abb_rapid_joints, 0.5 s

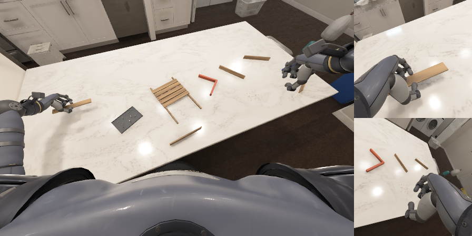R joints -8 77 30 131 67 -89 44, 419 -401 275, 0 -1 -100, 98 -21 0, 17, tips 17 25 107, 17 69 108, 7 44 74, -10 40 66, -22 39 59. L joints -7 50 24 86 67 -61 6, 481 552 59, 14 -35 -93, -93 -36 0, 12, tips 18 -28 107, 18 -65 108, 6 -45 63, -10 -43 56, -22 -42 51. Torso joints 664. Base. Camera 114 -1 596, 47 -1 -89, -2 -100 0
T_ROB_R: MoveAbsJ [-7.7,77.2,29.6,130.8,67.0,-88.8,43.8], vmax, fine, tool0;
T_ROB_R: g_MoveTo 17.1;
T_ROB_R: Set_thumb [17.0,24.5,106.8];
T_ROB_R: Set_index [16.9,69.3,108.0];
T_ROB_R: Set_middle [6.6,43.8,74.5];
T_ROB_R: Set_ring [-10.1,40.2,65.9];
T_ROB_R: Set_little [-21.5,39.0,59.4];
T_ROB_L: MoveAbsJ [-6.7,49.9,24.2,86.0,67.0,-60.6,6.2], vmax, fine, tool0;
T_ROB_L: g_MoveTo 12.0;
T_ROB_L: Set_thumb [17.7,-27.8,106.7];
T_ROB_L: Set_index [17.7,-64.5,108.1];
T_ROB_L: Set_middle [6.4,-45.1,62.6];
T_ROB_L: Set_ring [-10.0,-43.3,55.7];
T_ROB_L: Set_little [-21.8,-42.2,51.1];
Set_torso [663.9];
Set_base [0.0,0.0,0.0];

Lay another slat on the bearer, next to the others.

T_ROB_R: MoveAbsJ [-7.6,77.4,29.6,130.8,67.1,-88.8,43.8], vmax, fine, tool0;
T_ROB_R: Set_thumb [17.4,23.9,107.2];
T_ROB_R: Set_index [17.0,69.0,107.9];
T_ROB_R: Set_middle [6.6,43.9,73.7];
T_ROB_R: Set_ring [-10.2,40.2,65.7];
T_ROB_R: Set_little [-21.4,38.9,59.0];
T_ROB_L: MoveAbsJ [-2.4,45.6,16.0,97.4,53.0,-61.9,23.6], vmax, fine, tool0;
T_ROB_L: g_MoveTo 0.0;
T_ROB_L: Set_thumb [17.4,-30.3,105.0];
T_ROB_L: Set_index [18.5,-59.1,105.7];
T_ROB_L: Set_middle [6.4,-44.8,63.2];
T_ROB_L: Set_ring [-10.4,-42.9,55.6];
T_ROB_L: Set_little [-21.2,-41.8,51.2];
